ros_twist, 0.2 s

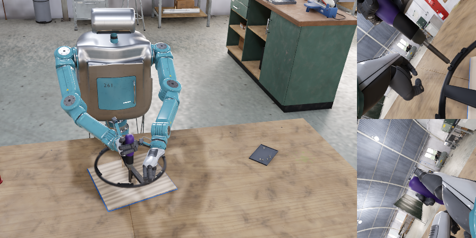R 775 33 310, 46 80 40, 86 -51 2, 0, tips 67 95 78, 21 30 77, 5 28 63. L 800 57 132, 41 -6 -91, -80 45 -39, 3, tips 17 -34 107, 18 -61 107, 6 -43 74. Base. Camera 1867 -143 1093, -82 23 -52, 24 97 5

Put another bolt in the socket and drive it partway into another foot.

right_twist: {linear: {x: 0.003, y: 0.005, z: -0.003}, angular: {x: 0.00, y: 0.00, z: 0.00}}
right_gripper: {position: 0.000}
right_thumb: {thumb_x: 0.000, thumb_y: 0.000, thumb_z: 0.000}
right_index: {index_x: 0.000, index_y: 0.000, index_z: 0.000}
right_middle: {middle_x: 0.000, middle_y: 0.000, middle_z: 0.000}
left_twist: {linear: {x: 0.000, y: 0.000, z: 0.000}, angular: {x: 0.00, y: 0.00, z: 0.00}}
left_gripper: {position: 0.004}
left_thumb: {thumb_x: 0.000, thumb_y: 0.000, thumb_z: 0.000}
left_index: {index_x: 0.000, index_y: 0.000, index_z: 0.000}
left_middle: {middle_x: 0.000, middle_y: 0.000, middle_z: 0.000}
cmd_vel: {linear: {x: 0.000, y: 0.000}, angular: {z: 0.00}}
